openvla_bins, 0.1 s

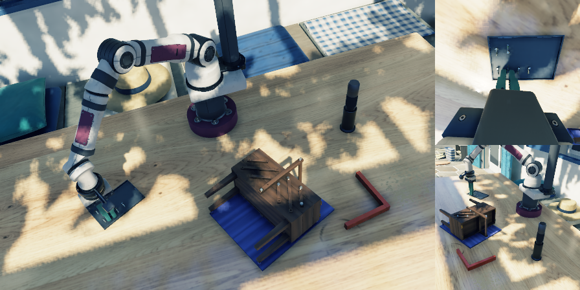R -311 204 1135, 10 62 78, 79 -53 31, 6. Camera 947, -14 -66 -74

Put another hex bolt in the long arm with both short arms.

128 125 124 127 127 128 0
